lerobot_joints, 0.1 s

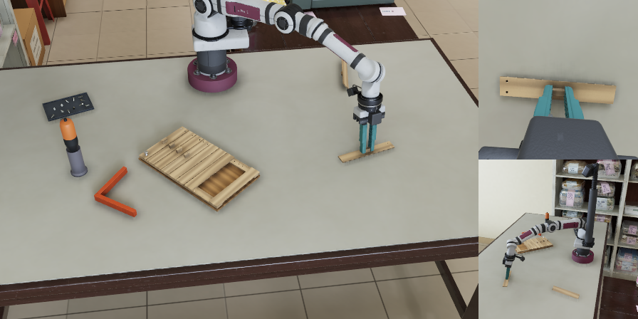R joints -45 77 33 -26 72 13, 442 419 18, 17 4 -99, 26 -97 0, 17. Camera 1654 -99 1130, -73 8 -67, 12 99 -1
{"j1.pos": -45.5, "j2.pos": 77.1, "j3.pos": 33.2, "j4.pos": -25.6, "j5.pos": 71.8, "j6.pos": 13.1, "grip.pos": 21}

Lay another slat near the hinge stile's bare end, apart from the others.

{"j1.pos": -45.3, "j2.pos": 74.9, "j3.pos": 35.4, "j4.pos": -25.4, "j5.pos": 71.9, "j6.pos": 12.3, "grip.pos": 0}
